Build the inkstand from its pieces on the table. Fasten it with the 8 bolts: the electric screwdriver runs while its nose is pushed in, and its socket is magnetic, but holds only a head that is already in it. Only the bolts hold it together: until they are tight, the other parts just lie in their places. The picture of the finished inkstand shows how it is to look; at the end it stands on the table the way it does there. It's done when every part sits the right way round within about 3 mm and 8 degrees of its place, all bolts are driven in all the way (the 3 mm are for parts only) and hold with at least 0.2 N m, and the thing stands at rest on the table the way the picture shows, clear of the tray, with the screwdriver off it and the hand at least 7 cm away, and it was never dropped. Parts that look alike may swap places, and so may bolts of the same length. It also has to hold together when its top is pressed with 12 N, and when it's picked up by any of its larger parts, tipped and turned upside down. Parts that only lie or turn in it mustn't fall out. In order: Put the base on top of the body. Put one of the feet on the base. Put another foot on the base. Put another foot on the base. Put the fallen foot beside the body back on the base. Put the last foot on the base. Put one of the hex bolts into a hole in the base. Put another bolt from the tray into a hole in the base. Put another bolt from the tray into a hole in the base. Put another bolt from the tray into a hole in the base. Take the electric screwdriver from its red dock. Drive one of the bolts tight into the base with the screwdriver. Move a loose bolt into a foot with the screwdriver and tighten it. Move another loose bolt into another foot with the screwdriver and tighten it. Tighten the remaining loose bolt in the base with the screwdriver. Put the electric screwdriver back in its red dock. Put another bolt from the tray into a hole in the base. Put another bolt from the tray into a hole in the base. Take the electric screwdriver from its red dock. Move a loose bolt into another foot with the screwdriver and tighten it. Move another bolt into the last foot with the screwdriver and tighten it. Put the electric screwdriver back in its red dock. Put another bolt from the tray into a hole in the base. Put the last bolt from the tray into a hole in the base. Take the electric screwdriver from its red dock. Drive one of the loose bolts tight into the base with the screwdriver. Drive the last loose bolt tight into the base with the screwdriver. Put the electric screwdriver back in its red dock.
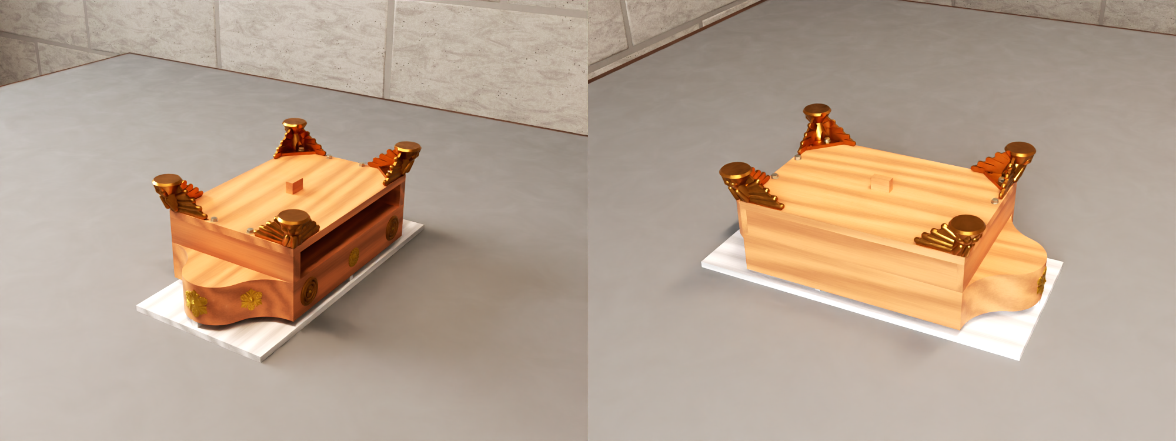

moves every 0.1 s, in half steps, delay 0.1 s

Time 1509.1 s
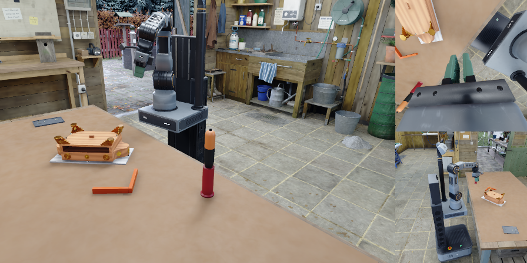C523 R439560555473596499493499600011e454501641

R518500497501494498500 B468498576
R514498499 B467498579
R513500498498496499500 B466497583
R512500500498496499500 B465497586
R511500502 B464497587
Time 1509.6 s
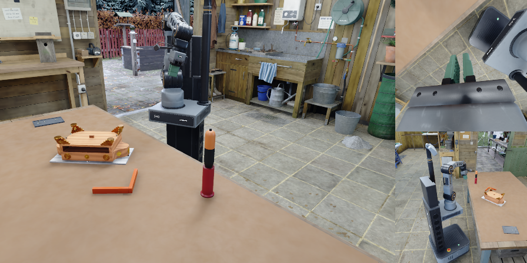C523 R478560568475596490461499592011e464501655

R506500501500498500500 B464497587
B464497587
B464497586
B464497585
R498498499 B465497584
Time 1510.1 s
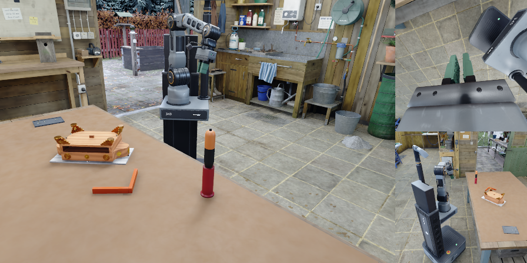C523 R510560595480596483434499575011e469501672

R497498498 B467497581
R493500496500502500500 B468497577
R490502494500504500500 B470497573
R488500493500504500500 B471497568
R486500489500504500500 B474498562
